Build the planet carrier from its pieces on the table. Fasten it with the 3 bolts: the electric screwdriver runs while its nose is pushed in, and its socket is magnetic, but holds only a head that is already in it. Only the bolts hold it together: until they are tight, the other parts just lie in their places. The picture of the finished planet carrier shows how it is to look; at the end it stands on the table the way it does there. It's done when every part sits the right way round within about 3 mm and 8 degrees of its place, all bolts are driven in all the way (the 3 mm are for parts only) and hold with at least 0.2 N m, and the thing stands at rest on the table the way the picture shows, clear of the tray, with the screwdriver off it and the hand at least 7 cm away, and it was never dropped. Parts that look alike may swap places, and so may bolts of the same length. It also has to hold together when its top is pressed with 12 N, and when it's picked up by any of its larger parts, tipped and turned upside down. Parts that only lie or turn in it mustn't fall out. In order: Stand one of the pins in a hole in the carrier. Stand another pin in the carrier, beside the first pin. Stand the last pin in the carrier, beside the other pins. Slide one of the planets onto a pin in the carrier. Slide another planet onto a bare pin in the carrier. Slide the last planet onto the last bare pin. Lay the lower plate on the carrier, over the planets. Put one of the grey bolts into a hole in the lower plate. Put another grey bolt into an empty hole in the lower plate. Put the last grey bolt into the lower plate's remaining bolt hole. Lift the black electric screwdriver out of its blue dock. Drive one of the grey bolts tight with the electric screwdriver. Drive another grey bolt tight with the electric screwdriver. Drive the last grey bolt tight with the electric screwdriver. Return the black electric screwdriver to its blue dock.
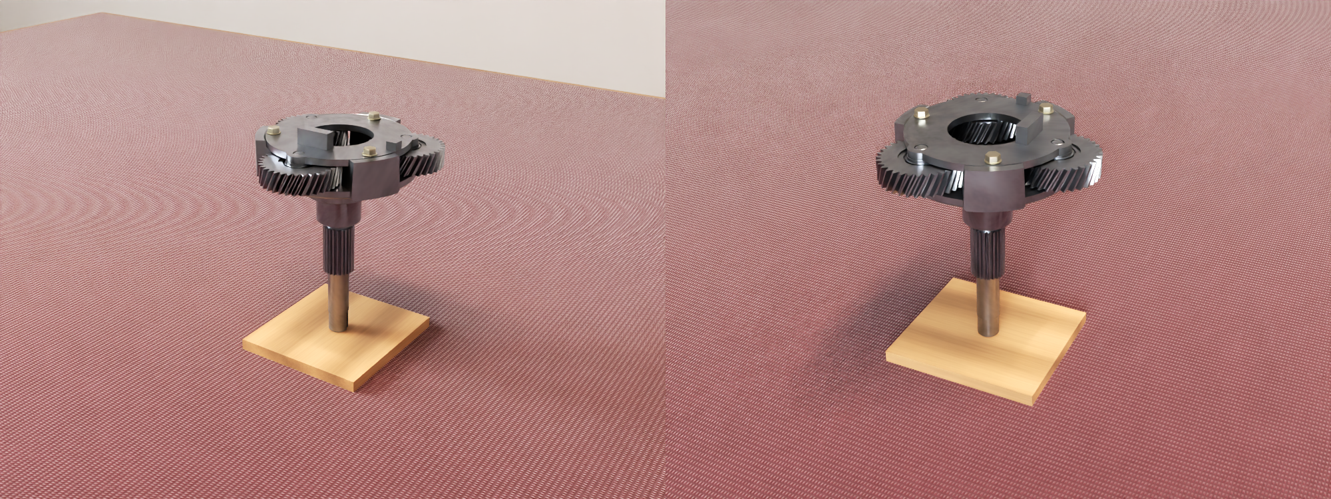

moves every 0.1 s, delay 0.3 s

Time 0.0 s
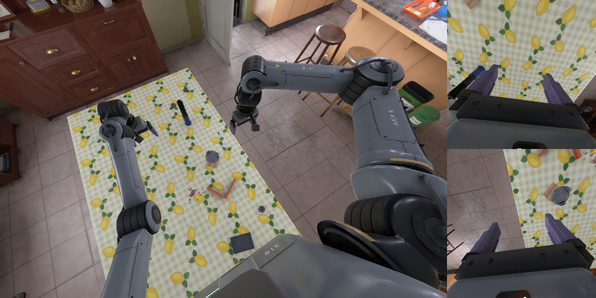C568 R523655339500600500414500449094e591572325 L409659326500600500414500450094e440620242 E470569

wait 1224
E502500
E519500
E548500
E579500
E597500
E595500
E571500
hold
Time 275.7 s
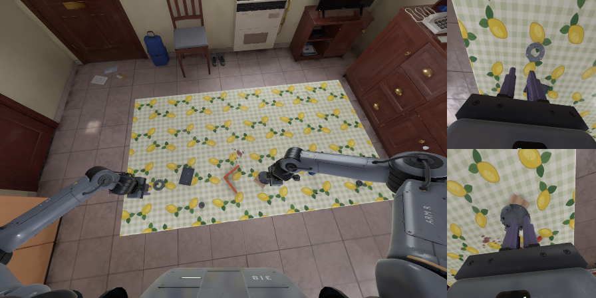C569 R567709287501600500502500400021e618591270 L402707273501600499500501600026e362600222 E500569

R551510490500488500500e523498469
R550512490500489500500e520501469
R550514489500489500500
R549515489500489500500
R548517491500489500500
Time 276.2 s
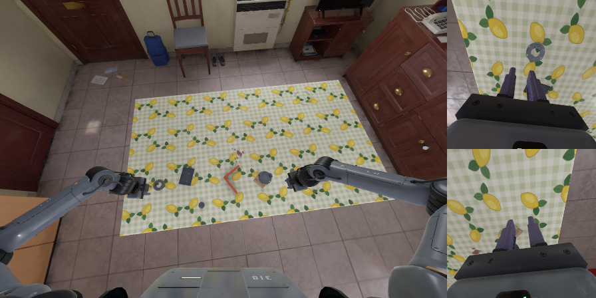C569 R598715281501600500525500403028e635588250 L402707273501600499500501600026e362600222 E500569

R548519490500489500500e506506484
R548520490500489500500
R547521490500489500500
R545521492500490500500e498513494
R541522492500491500500
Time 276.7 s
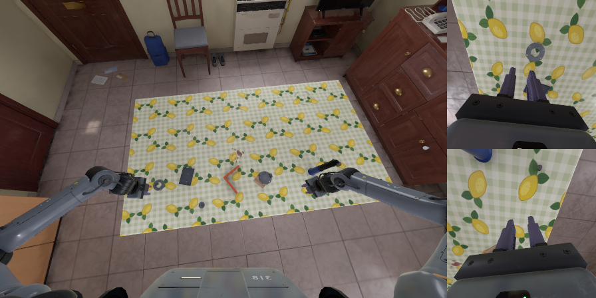C569 R623724276501600500543499410028e638589242 L402707273501600499500501600026e362600222 E500569

R534520492501492500500
R523514496501494500500
R513508498500497500500
R505503500
hold
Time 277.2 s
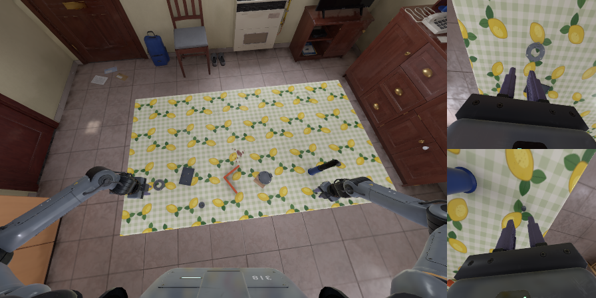C569 R645736271500600500559500420028e636598240 L402707273501600499500501600026e363600222 E500569

hold
R500500500
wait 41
R500500500500500500496
R500502500
R500504500
R499508500500500500506
R499511500
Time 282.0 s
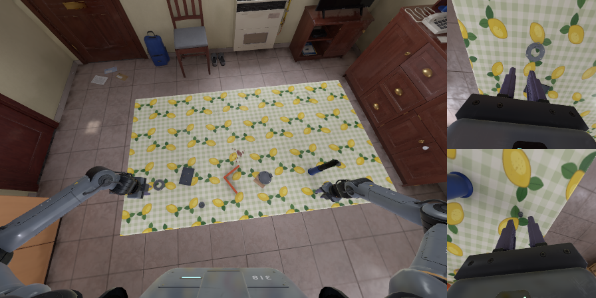C569 R647737271500600500560500420028e636599241 L402707273501600499500501600026e362600222 E500569

R499513500
R499513500
R500510500
R500506500
R501503500
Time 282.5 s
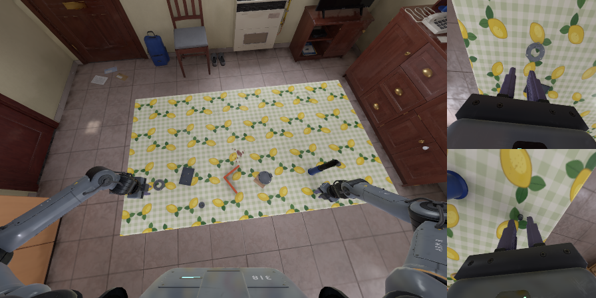C569 R646743271500600500560500420024e632605243 L402707273501600499500501600026e362600222 E500569

R500501500
hold
hold
hold
hold
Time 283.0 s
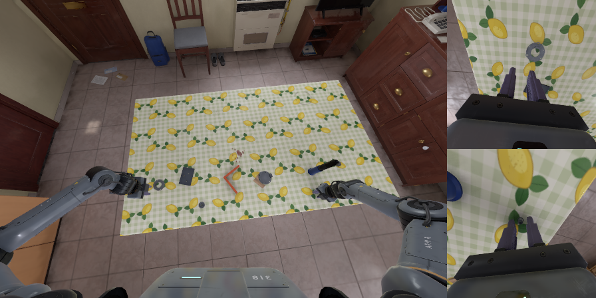C569 R646745271500600500560500420024e631606243 L402707273501600499500501600026e362600222 E500569

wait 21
R500500500500500500476
hold
hold
hold
hold
hold
hold
hold
hold
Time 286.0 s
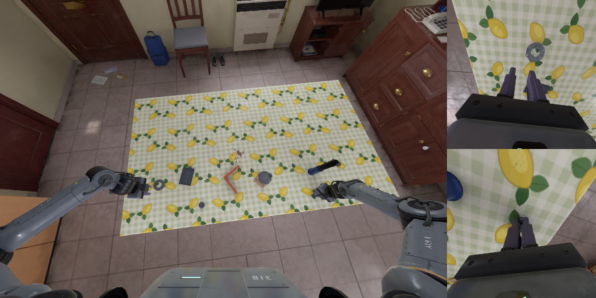C569 R646745271500600500560500420009e631606243 L402707273501600499500501600026e362600222 E500569

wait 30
R500499500 L501500500500500500532
R500496500 L505503499500502500500
R500491501 L512506497500505500500
R498485501500498500500 L522510493500509500500
R495480502500496500500 L530513491500512500500
R488480503500493500500 L537517490500514500500
R480483504500488500500 L541519490500516500500
R473486504500484500500 L543520489500517500500
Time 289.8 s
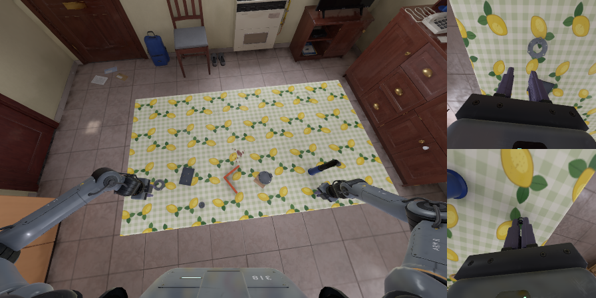C569 R646741272501600500561500421009e634602242 L407710271501600499508501600040e364604223 E500569

R470488505500482500500 L543520489501517500500e519525510
R469489506500482500500 L543520488500517500500
R469489506500482500500 L542519489500517500500
R470489505499481500500 L543519489500517500500
R469489505499481500500 L543519489500517500500
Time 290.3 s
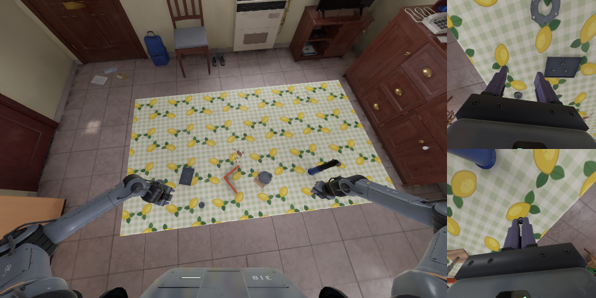C569 R634732274501600501578500438009e637594241 L429720265501600500537500593058e373618227 E500569

R468489506500482500500 L542519489500516500500
R468489507500482500500 L541518489500516500500
R468489506500481500500 L538516490500515500500
R469488507500481500500 L532514492500513499500
R469489506500482500500 L522510494500509499500
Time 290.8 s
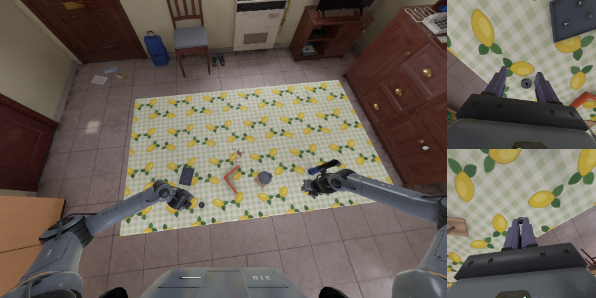C569 R615725277501600501596499473009e637591245 L455732259500600499568501574058e391633233 E500569

R467490506500482500500 L512505496501505500500
R467490506500481500500 L504502498
R468489506500481500500
R469488506499482500500 L500500500
R469488507500482500500
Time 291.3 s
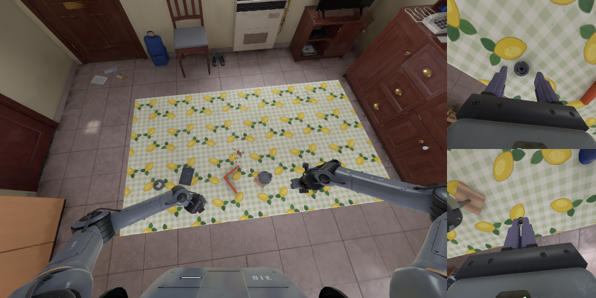C569 R599719280501600501600499505009e634590250 L468738255500600500580500560058e399638235 E500569

R469489506500481500500e486497520
R469490505500482500500
R472493506500483500500
R476498505499485500500
R483507503499490500500
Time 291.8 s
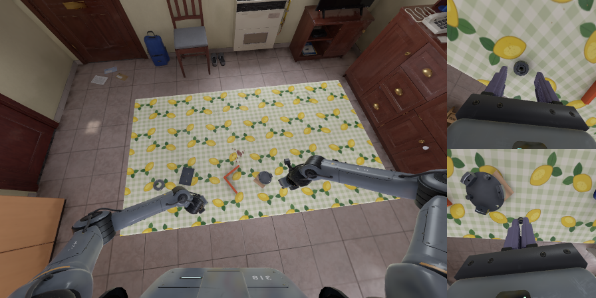C569 R580712284501600502590499544009e626589262 L468738255501600500580500560058e399638235 E500569

R490513502500495500500
R497512500
R500508500501499500500
R501505500
hold
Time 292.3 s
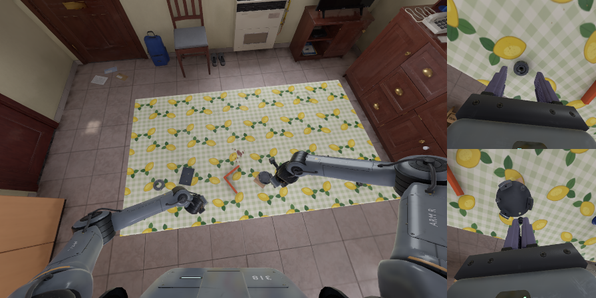C569 R570714286501600501580499560009e620591268 L468738255500600500580500560058e399638235 E500569

hold
hold
hold
hold
hold
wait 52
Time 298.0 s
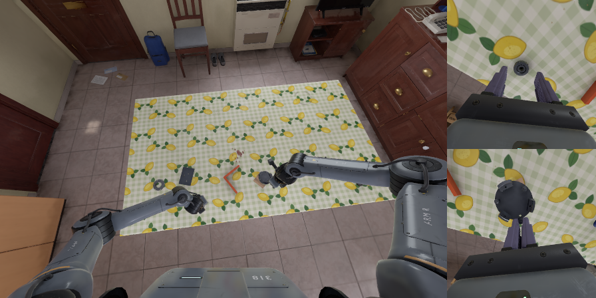C569 R570716286501600502579498561009e619593268 L468738255501600500580500560058e399638235 E500569

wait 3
R500501500
R499504500500500499500
R499506500
R499506500500500499500 L500500500
R500505500
hold
R500500500
hold
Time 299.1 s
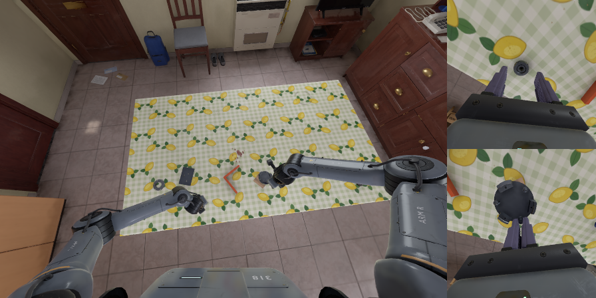C569 R570719286502600502579497561009e617594269 L468738255501600500580500560058e399638235 E500569

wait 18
R500501500
R500502500
R500502500e501504497
hold
R501501500e502504496
hold
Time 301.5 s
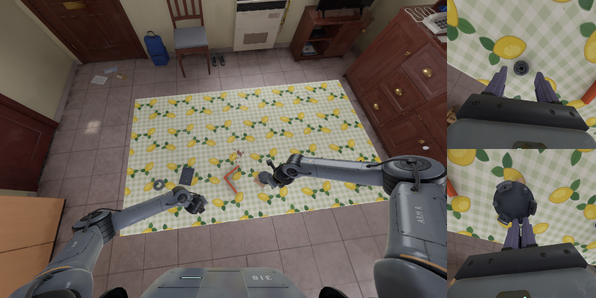C569 R570719286502600502579497561009e618595268 L468738255500600500580500560058e399638235 E500569

R500500500
hold
R499500500
hold
hold
hold
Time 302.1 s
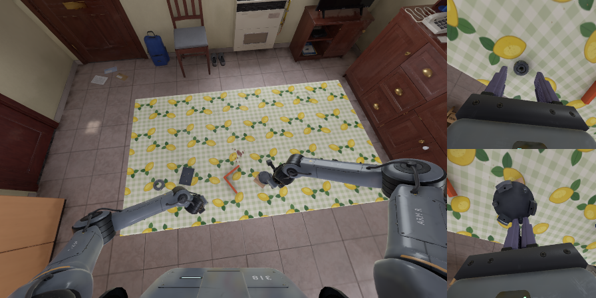C569 R570720286502600502579497561009e618596267 L468738255501600500580500560058e399638235 E500569

R500501499
hold
hold
R500500500
hold
R500501500
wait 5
